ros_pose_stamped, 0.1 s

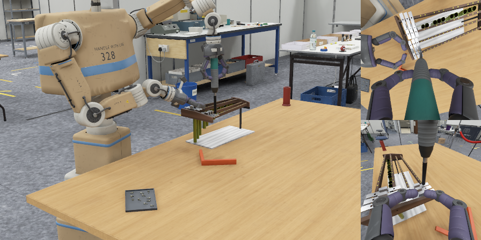R 402 150 181, 63 65 -41, 72 -69 0, 10, tips 0 -13 130, 0 13 131. L 442 181 286, 3 -1 -100, 57 82 1, 24, tips 0 21 130, 0 -19 130. Base. Camera 1088 -1554 640, -40 87 -27, 91 41 -3
right_pose: {position: {x: 0.4021, y: 0.1499, z: 0.1810}, orientation: {x: -0.774, y: -0.328, z: -0.498, w: 0.211}}
right_gripper: {position: 0.0102}
right_thumb: {thumb_x: 0.0000, thumb_y: -0.0135, thumb_z: 0.1298}
right_index: {index_x: 0.0000, index_y: 0.0133, index_z: 0.1307}
left_pose: {position: {x: 0.4421, y: 0.1810, z: 0.2857}, orientation: {x: 0.299, y: 0.954, z: -0.002, w: 0.016}}
left_gripper: {position: 0.0236}
left_thumb: {thumb_x: 0.0000, thumb_y: 0.0212, thumb_z: 0.1300}
left_index: {index_x: 0.0000, index_y: -0.0190, index_z: 0.1304}
base: {forward: 0.0000, left: 0.0000, turn_left: 0.000}

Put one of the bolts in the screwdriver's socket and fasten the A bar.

right_pose: {position: {x: 0.4021, y: 0.1499, z: 0.1809}, orientation: {x: -0.774, y: -0.328, z: -0.498, w: 0.211}}
right_gripper: {position: 0.0103}
right_thumb: {thumb_x: 0.0000, thumb_y: -0.0134, thumb_z: 0.1296}
right_index: {index_x: 0.0000, index_y: 0.0134, index_z: 0.1306}
left_pose: {position: {x: 0.4413, y: 0.1809, z: 0.2872}, orientation: {x: 0.299, y: 0.954, z: -0.002, w: 0.016}}
left_gripper: {position: 0.0089}
left_thumb: {thumb_x: 0.0000, thumb_y: 0.0082, thumb_z: 0.1221}
left_index: {index_x: 0.0000, index_y: 0.0019, index_z: 0.1193}
base: {forward: 0.0000, left: 0.0001, turn_left: 0.000}
